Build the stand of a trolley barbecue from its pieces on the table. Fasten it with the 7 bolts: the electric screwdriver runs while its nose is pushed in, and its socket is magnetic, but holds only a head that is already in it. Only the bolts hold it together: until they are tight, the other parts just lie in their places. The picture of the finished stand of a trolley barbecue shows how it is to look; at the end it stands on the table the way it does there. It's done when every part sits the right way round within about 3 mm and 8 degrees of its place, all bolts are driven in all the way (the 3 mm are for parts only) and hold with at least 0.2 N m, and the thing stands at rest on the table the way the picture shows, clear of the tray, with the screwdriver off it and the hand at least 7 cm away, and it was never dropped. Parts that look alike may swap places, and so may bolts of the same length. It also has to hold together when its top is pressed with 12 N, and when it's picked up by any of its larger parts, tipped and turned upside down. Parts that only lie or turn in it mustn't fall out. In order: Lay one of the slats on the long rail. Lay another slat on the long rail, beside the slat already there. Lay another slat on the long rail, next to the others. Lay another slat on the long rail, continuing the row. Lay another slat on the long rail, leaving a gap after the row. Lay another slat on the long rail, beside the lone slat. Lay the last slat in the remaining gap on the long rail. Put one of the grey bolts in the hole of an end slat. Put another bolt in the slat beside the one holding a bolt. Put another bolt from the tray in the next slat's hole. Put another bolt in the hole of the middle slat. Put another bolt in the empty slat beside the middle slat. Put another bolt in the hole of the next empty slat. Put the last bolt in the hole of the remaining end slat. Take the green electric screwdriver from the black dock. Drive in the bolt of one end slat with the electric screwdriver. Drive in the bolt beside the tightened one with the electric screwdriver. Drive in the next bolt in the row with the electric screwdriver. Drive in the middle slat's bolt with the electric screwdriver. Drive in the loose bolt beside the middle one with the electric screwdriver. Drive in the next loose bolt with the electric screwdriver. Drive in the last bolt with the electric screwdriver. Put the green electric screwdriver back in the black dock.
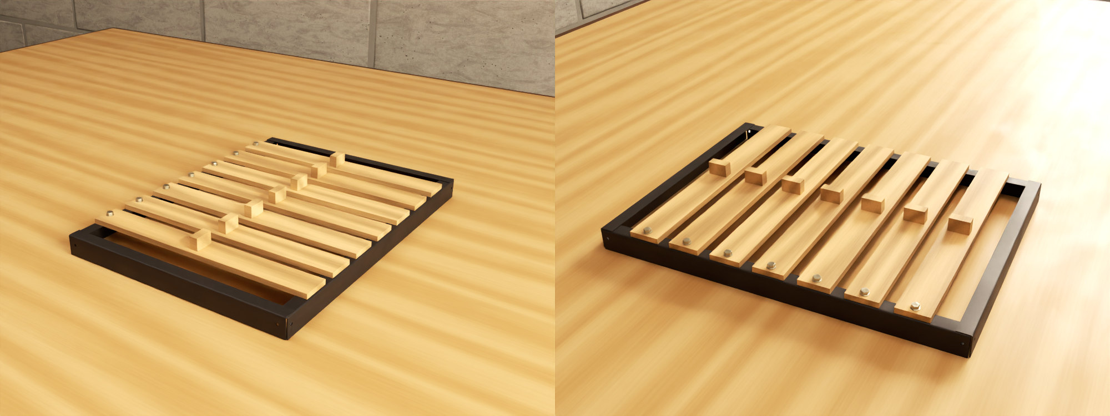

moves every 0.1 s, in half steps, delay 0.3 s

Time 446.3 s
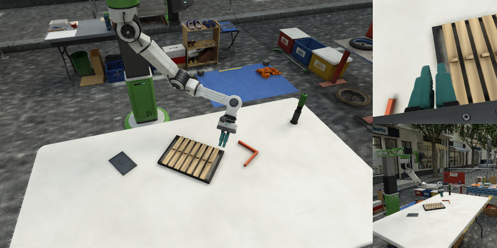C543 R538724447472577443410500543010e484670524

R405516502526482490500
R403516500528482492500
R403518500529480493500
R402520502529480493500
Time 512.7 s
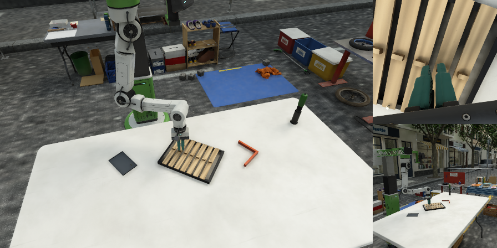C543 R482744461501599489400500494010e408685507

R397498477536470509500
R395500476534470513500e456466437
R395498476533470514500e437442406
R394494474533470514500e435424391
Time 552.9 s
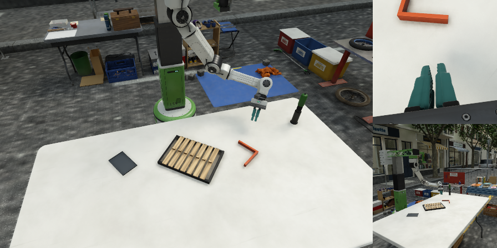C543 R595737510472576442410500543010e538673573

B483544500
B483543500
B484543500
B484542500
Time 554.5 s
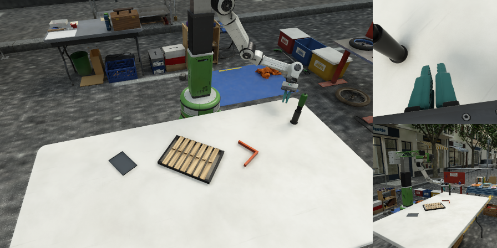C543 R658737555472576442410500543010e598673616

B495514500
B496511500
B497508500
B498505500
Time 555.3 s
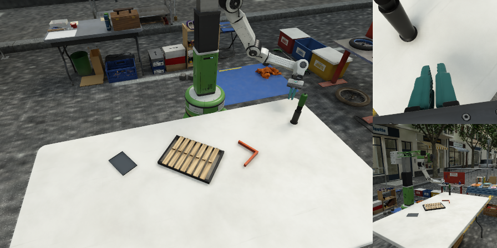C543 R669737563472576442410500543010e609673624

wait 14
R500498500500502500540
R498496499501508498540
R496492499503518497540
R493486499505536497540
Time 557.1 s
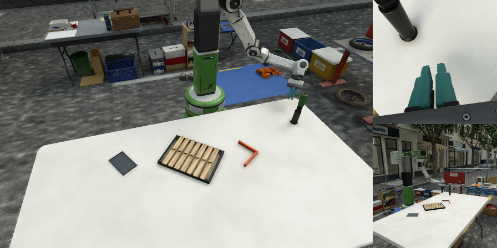C543 R669737563472576442410500543010e609673624

R491480498507554495540
R494474498508566494539
R496474499509570492500
R498472499508570491500
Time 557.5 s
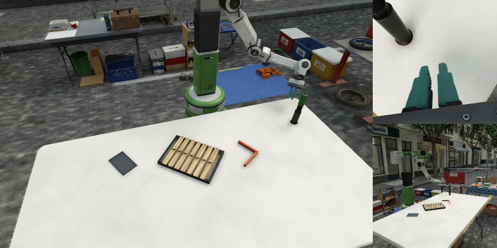C543 R668736563466578448417500555018e614670623

R497472500506572489500
R498472499505572488500
R501474498502572488500
R503474497500570490500e524470478
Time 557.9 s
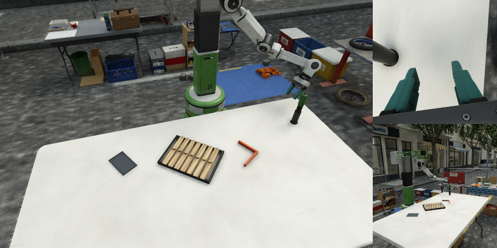C543 R667731562451583474453500588054e626660616

R504474495499570489500
R504474495497572487500
R504474495496572489500
R504474495496570489500
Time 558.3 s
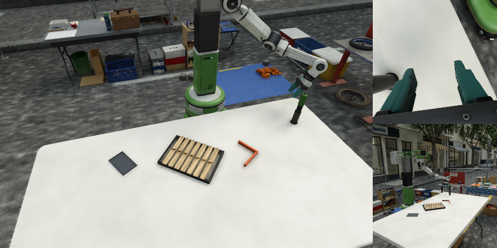C543 R667725562452587502505500600057e632653610

R505474494493570489500
R505474494492570491500e508488515
R505474491492572494500
R506474489491572495500
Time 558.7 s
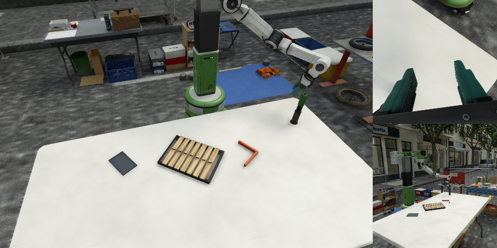C543 R668720561466592522555500584057e634651609

R505474488488570495500
R506474487488570495500
R504474485488570498500
R504472485489570501500e514480527
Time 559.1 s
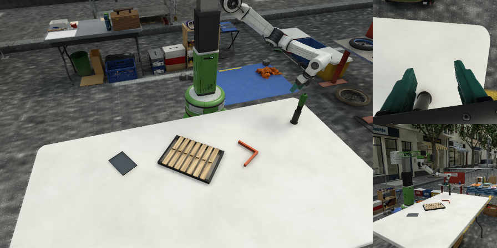C543 R669714559485595529590500544057e636649613

R503472484487572503500
R503472484487572503500
R501474483489570504500
R501474483491570505500
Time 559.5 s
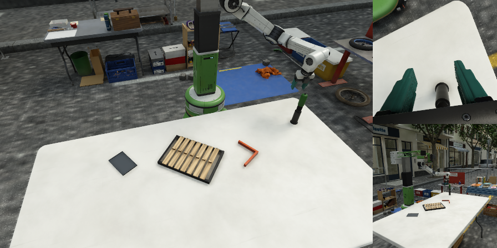C543 R670709556501597524600500493057e637646618

R499476479489572507500
R499474473490572509500
R499474470492570509500e515472497
R495474462494570511500
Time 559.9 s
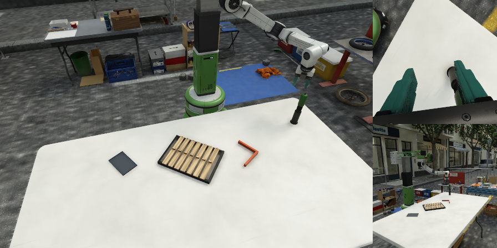C543 R671703552508599513583500444057e640642623

R493478452494570511500
R493488440497560510500
R494496430498548509500
R494502438499530504500
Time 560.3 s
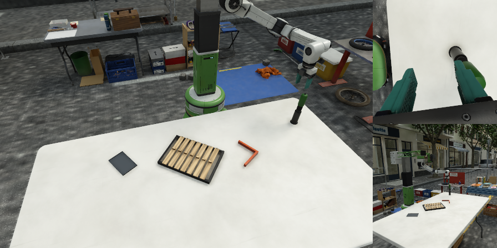C543 R670698546506600503543500410057e642637623

R497504453499512502500
R500504469
R499502479
hold
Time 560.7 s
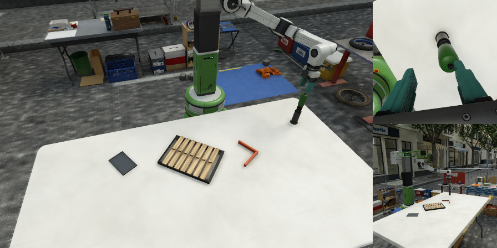C543 R669697532500600500509500400057e644634611

R498500496
hold
hold
hold
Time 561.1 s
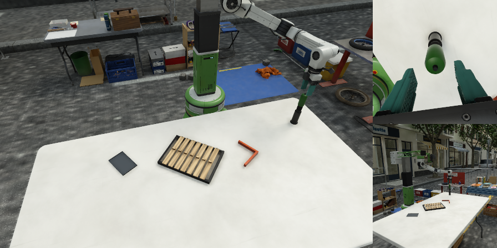C543 R669697528500600500508500400057e644633606

R500498503500502500500
hold
R500500500500500500500
hold
hold
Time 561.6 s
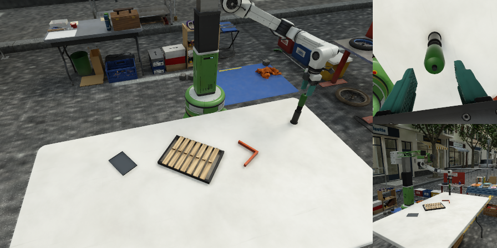C543 R669697527500600500507500400057e644633606

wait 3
R500506500
R502518501
R500536503
R499550502
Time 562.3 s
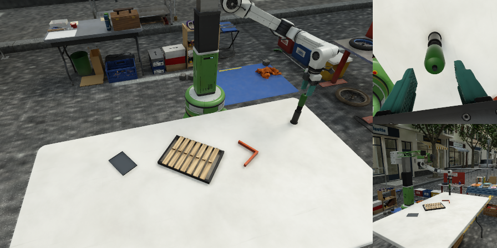C543 R669697527500600500507500400057e644634606

R498560499e489520491
R500560500
R500548500
R499534502
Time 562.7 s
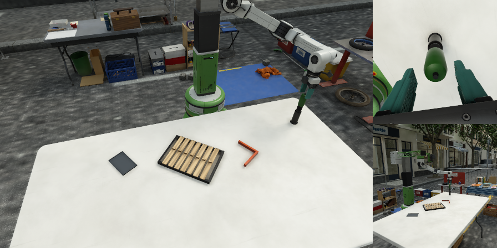C543 R669704528500600500507500400057e642637605

R500522500
R500518503
R500514500
R500510500
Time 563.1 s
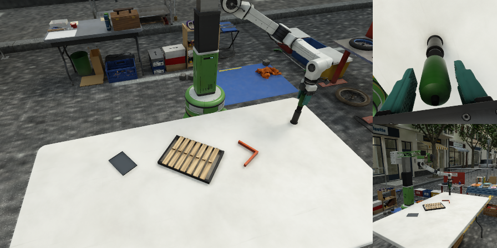C543 R669715528500600500507500400057e640640604

R500506500
hold
hold
R500498500500500500460
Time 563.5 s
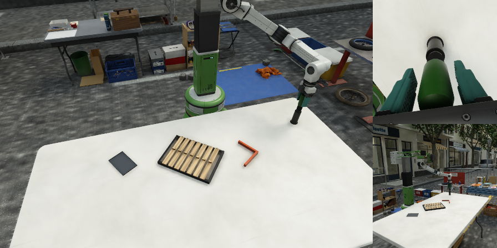C543 R669718528500600500507500400057e639642603

R500498500500500500460
R500498500500500500460
hold
R500498500500500500460
R500500500500500500460
R500500500500500500461
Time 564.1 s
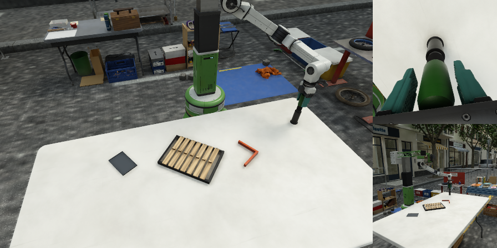C543 R669719528500600500507500400052e639642603

hold
hold
hold
hold
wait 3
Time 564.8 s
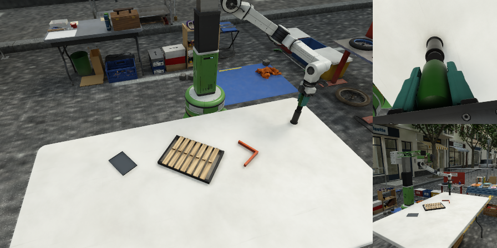C543 R669719528500600500507500400037e639642603

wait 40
R500496503
R500486503
R500470503
R500454500
R500438497
R498418499e520464514
R499406502
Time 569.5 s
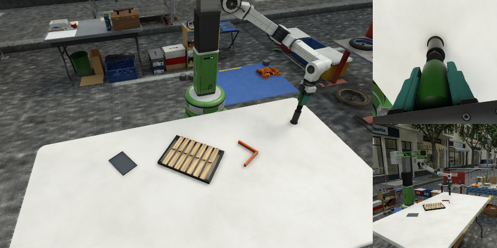C543 R669716528500600500507500400037e640641604

R500410500
R494424498
R477444494
R451468490
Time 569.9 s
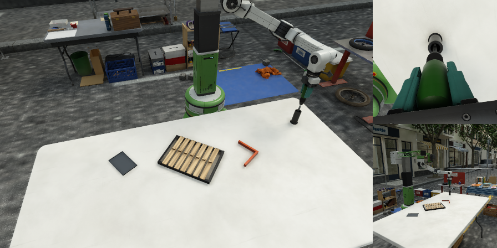C543 R669700528500600500507500400037e644634606

R423486486e497506500
R405498483
R396504481
R396506478
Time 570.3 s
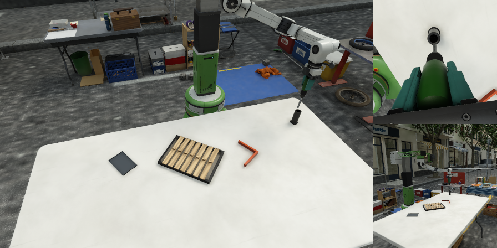C543 R664689527500600500507500400037e645631607

R399504478
R400502479e489516473
R399502481
R397502480
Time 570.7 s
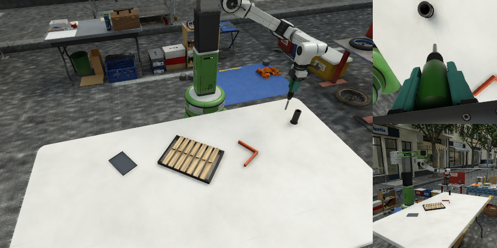C543 R646689523500600500507500400037e643635605

R394502480
R394502480
R396500478
R399498478e476510444
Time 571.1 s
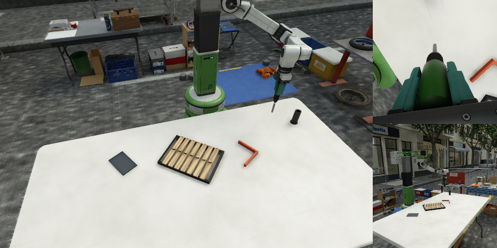C543 R621690518500600500507500400037e640639599

R400498479e486488439
R400500482e483484436
R399500481
R397502480
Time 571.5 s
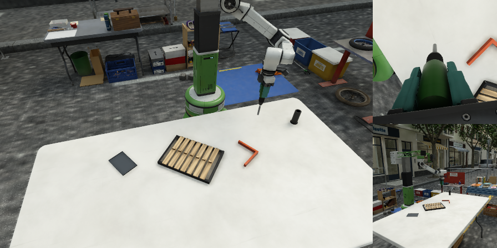C543 R599691514500600500507500400037e635643588

R397502480
R399502481
R398504482
R396506481e442504436
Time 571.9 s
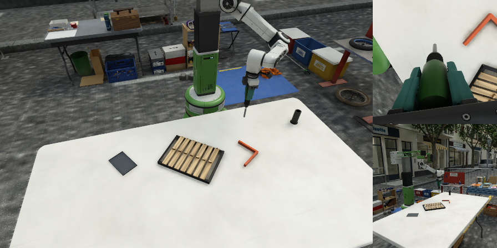C543 R577692510500600500507500400037e628642574

R397504480
R399502478
R400502477
R399500478
